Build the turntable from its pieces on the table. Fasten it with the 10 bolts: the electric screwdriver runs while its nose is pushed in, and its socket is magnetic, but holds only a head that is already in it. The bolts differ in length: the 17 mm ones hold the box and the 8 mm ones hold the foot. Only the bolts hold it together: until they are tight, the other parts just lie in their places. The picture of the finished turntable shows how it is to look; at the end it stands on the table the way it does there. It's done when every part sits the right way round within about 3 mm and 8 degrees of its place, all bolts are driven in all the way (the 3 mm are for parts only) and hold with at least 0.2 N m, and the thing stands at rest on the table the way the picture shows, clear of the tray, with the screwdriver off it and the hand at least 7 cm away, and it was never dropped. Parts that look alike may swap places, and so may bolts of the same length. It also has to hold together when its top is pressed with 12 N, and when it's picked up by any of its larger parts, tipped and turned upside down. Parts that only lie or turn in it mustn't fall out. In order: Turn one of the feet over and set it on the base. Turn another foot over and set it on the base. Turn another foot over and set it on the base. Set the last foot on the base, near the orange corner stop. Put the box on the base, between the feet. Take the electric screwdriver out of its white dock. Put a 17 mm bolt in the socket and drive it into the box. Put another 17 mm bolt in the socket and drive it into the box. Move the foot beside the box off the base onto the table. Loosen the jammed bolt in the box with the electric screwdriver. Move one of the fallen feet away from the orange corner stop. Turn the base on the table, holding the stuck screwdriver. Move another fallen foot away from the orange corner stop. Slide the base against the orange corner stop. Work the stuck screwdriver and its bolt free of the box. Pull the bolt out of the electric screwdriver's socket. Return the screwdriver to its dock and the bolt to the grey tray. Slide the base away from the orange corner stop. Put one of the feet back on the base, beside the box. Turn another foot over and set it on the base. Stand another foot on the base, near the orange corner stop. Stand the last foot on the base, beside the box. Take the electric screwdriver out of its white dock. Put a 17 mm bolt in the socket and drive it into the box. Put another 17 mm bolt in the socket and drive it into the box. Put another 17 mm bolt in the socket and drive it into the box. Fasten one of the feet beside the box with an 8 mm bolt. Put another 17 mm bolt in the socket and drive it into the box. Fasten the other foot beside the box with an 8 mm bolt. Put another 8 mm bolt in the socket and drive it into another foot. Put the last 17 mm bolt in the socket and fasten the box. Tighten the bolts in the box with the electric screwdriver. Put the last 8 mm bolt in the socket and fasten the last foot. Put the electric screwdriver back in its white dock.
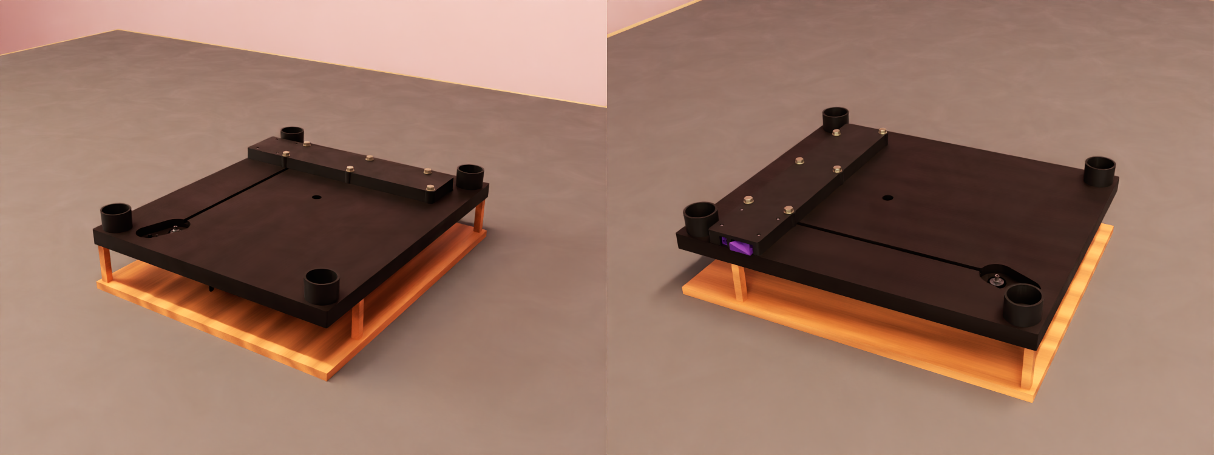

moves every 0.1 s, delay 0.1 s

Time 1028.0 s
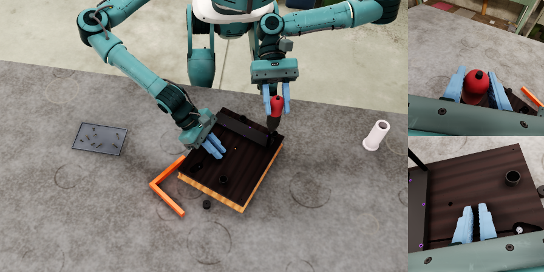C557 R514753398561570463450497413011e426700466 L547704396506541409400504496034e615678464

hold
hold
hold
hold
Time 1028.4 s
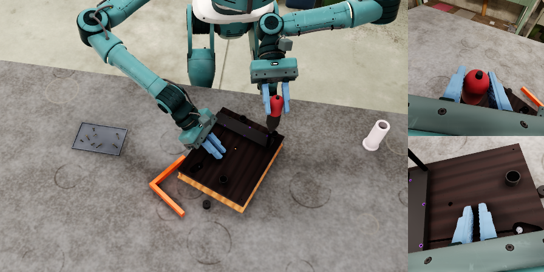C557 R514753398561570463450497413011e426700466 L547704396506541409400505496034e615678464

hold
hold
hold
hold
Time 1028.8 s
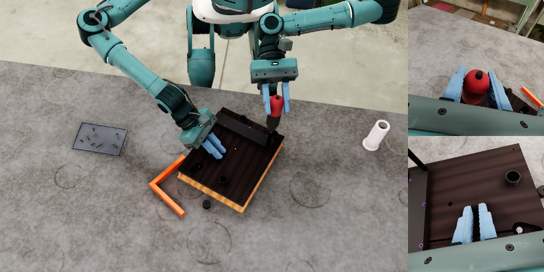C557 R514753398561570463450497413011e426700466 L547704396506541409400505496034e615678464

hold
hold
hold
hold
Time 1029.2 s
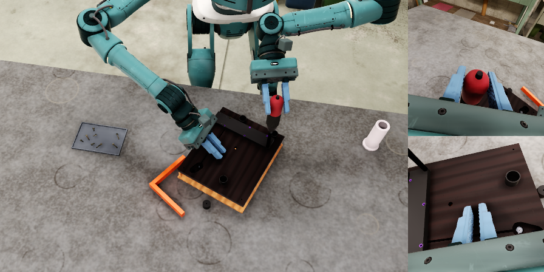C557 R514753398561570463450497413011e426700466 L547704396506541409400505496034e615678464

hold
L495503505501501498500
L494503506500501498500
L494503506
